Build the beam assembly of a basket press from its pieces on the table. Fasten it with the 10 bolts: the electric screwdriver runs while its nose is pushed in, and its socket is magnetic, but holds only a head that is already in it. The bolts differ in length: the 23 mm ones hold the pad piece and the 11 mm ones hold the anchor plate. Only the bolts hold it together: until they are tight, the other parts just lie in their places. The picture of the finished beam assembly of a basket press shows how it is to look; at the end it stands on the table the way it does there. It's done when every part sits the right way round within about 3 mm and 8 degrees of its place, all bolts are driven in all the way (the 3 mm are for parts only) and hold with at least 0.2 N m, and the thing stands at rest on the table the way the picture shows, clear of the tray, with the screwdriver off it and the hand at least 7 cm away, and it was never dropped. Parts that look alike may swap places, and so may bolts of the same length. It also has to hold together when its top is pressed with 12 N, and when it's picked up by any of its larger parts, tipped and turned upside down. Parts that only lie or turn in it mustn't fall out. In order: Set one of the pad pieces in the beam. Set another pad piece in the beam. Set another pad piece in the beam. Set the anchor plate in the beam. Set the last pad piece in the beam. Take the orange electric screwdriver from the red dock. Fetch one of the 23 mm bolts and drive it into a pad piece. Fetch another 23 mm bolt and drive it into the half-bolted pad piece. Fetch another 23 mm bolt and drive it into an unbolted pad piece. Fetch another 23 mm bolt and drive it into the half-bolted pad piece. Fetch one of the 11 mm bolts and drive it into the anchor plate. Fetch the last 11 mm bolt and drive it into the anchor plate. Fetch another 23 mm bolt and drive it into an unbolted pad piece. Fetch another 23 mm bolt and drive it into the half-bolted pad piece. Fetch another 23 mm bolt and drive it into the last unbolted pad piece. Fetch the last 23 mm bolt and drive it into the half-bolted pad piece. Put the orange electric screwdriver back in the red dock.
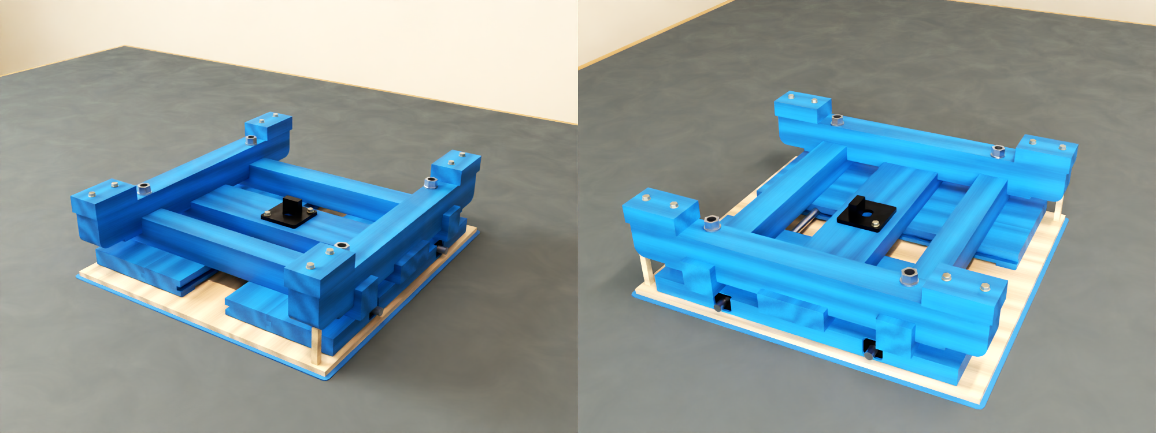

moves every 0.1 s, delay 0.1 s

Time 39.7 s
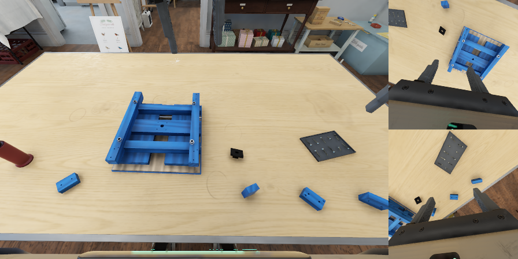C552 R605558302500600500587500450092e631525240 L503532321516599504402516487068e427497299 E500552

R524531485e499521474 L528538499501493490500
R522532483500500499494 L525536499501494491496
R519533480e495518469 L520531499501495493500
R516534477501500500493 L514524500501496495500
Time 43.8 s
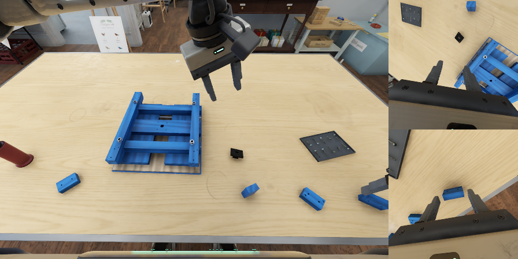C552 R623607276500600500587500450067e622545204 L519555321533594509409534475049e429511304 E500552

R500511500e500503502
R500506500
R501503500
hold
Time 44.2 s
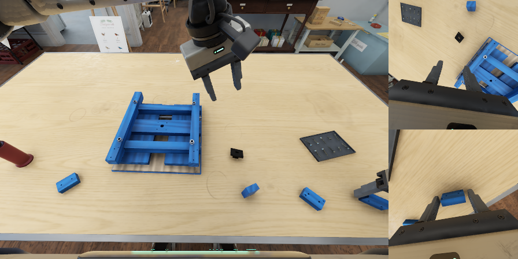C552 R623612276500600500587500450067e623545205 L519555321533594509409534475049e429511304 E500552

R500500500
R499500500500500499460
R500500500500500499460
R500500500499500500490
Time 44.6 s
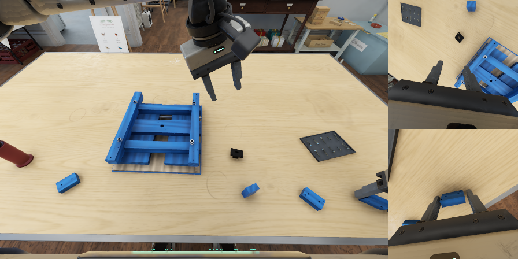C552 R623612276500600500587500450050e623545205 L519555321533594509409534475049e429511304 E500552

R500500500500500501490
R500500500500500500490
R500496500
R500491499
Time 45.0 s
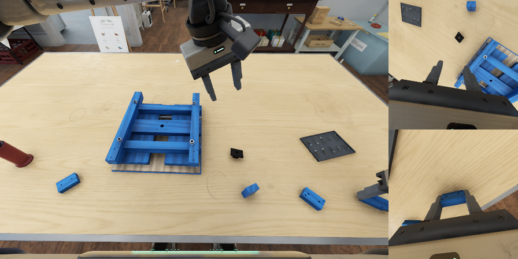C552 R623612276500600500587500450050e623545205 L519555321533594509409534475049e429510304 E500552

R500488499
R499488499
R499492500
hold
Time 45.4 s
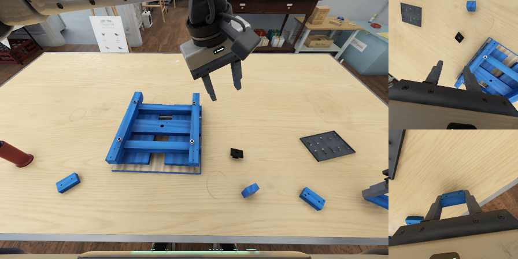C552 R623607276500600500587500450050e623544204 L519555321533594509409534475049e429511304 E500552

hold
hold
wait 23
R500498500
R499495501500500501500
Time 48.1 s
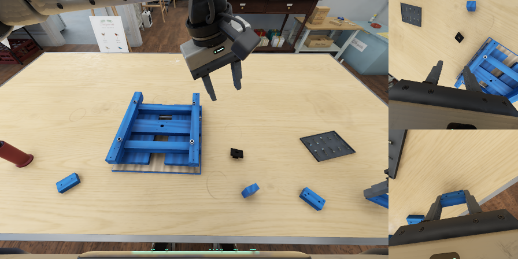C552 R623607276500600500587500450050e623544204 L519555321533594509409534475049e429511304 E500552

R495493503500501502500e501503503
R489490506499503504500
R481485509498504506500
R473481512497505509500
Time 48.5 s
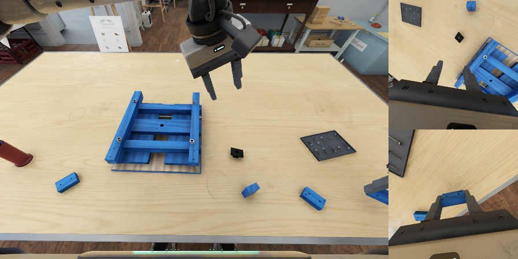C552 R620602277496600499585503447050e623544205 L519555321533594509409534475049e429510304 E500552

R467479515496507511500e509497523
R461479517495509513500
R457479519494510514500
R456479520493510514500
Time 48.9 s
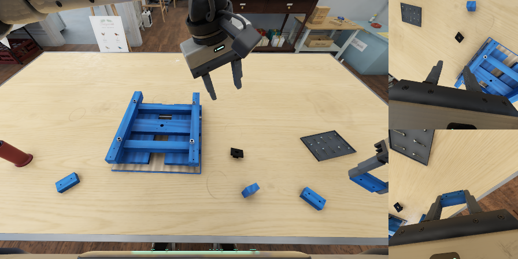C552 R604593284478597494577513437050e627542215 L519555321533594509409534475049e429510304 E500552

R456480520493509515500
R456481520493509515500
R457481521493509514500
R457482522492509514500
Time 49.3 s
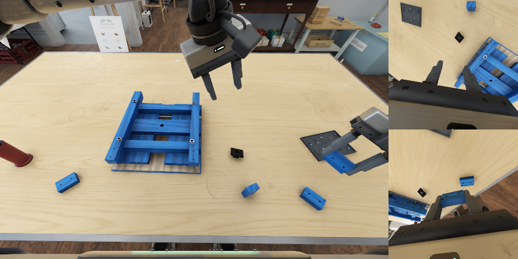C552 R584584293457589487564520425050e631534230 L519555321533594509409534475049e429510304 E500552

R457483522491509514500
R458484522491509514500
R458484522491509514500
R457484522490508514500
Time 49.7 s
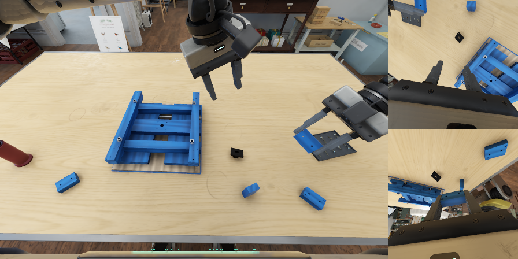C552 R565576302438576482549520415050e630526245 L519555321533594509409534475049e429510304 E500552

R456484521490507514500
R457485521490507514500
R458486522489507514500
R458486522488506513500
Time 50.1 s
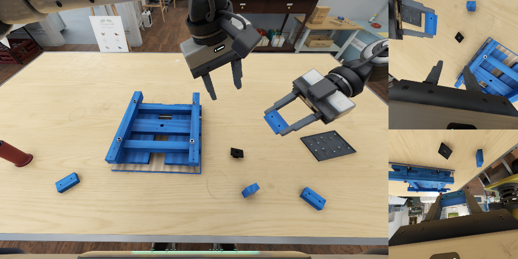C552 R546569311422559478536514408050e626521261 L519555321533594509409534475049e429510304 E500552

R459488520489505512500
R461491516491505511500e484501528
R466494512493504509500
R473497509495503506500
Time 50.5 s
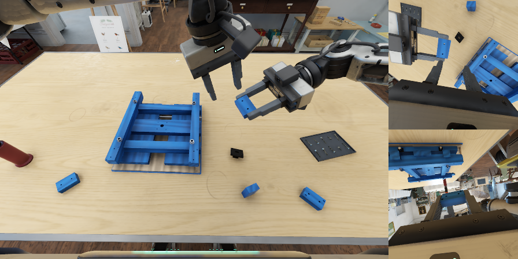C552 R528564319412541476528503404050e619521275 L519555321533594509409534475049e429510304 E500552

R480500506496502504500
R487502503498501503500
R492502501
hold
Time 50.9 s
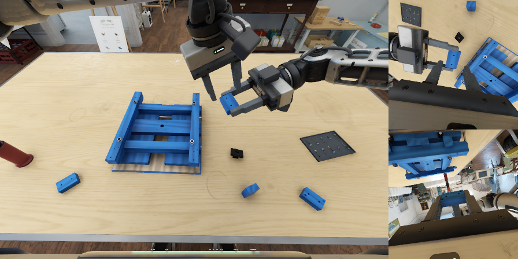C552 R520565321409534476526500403050e614523282 L519555321533594509409534475049e429510304 E500552

hold
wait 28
L500501500
L501504500
L503508500
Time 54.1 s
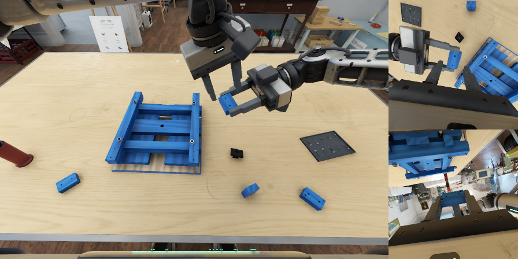C552 R519565321409534476526500403050e614523282 L519555321533594509409534475049e429511304 E500552

L505512500
L506515500
L506515500
L505513500
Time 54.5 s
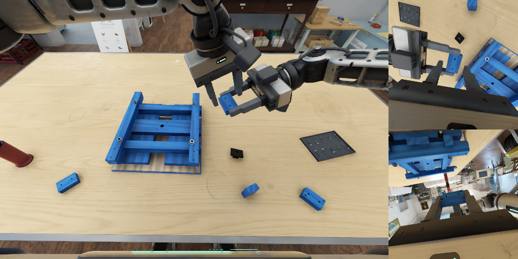C552 R519565321409534476526500403050e614523282 L520560321533594509409534475049e431513305 E500552

L503509500
L502505501
hold
hold
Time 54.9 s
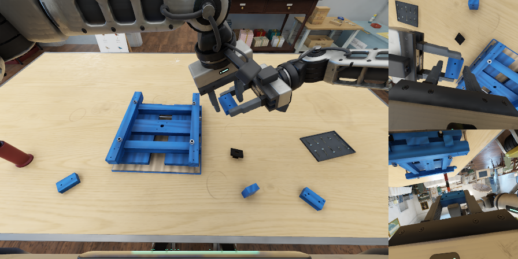C552 R519565321409534476526500403050e614523282 L522565321533594509409534475049e432515306 E500552

L500500500500500500460
L500500500500500500460
L500500500500500500463
hold
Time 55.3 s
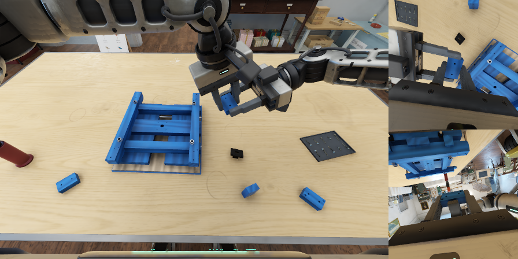C552 R520565321409535476526500403050e614523282 L522565321532594509409534475031e432515306 E500552

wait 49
R499500500500500500517
hold
hold
hold
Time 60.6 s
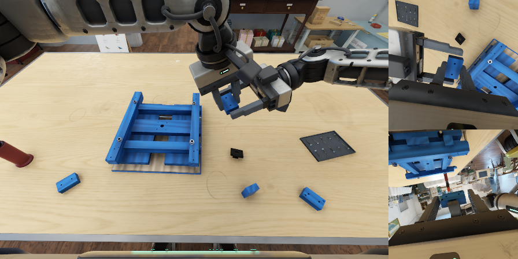C552 R519565321409534476526500403067e614523282 L522565321533594509409534475031e432515306 E500552

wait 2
R501500500
R503499501
R507498502 L499500500500499500500
R511496504 L498501499499495500500
R515495504 L497502498497491500500
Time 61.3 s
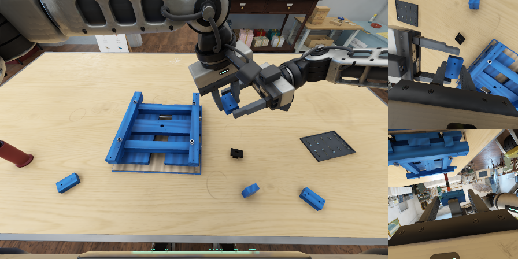C552 R521564321409534476526500403067e614523281 L522565321533594509410534474031e432515306 E500552

R519493505 L496503497495486501500
R520492507502499500500 L495504495493480501500
R519492508506498502500 L493506493491474501500
R516493509510496503497 L491507493490470501500
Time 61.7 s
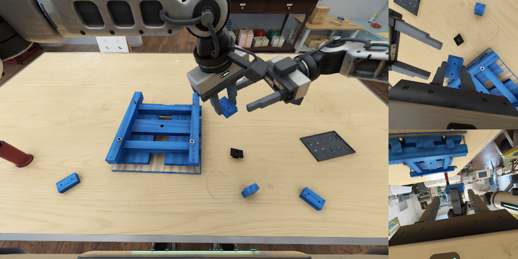C552 R530561324409535476527503404067e616523279 L520566320529595509420530448031e432514306 E500552

R512495509516494505507 L490507492490467501500
R508497510521492507506 L490508492490466502500e498494498
R504498511526490509500e495505507 L491509491490465502500
R501499511530488510500 L491509492491465502500
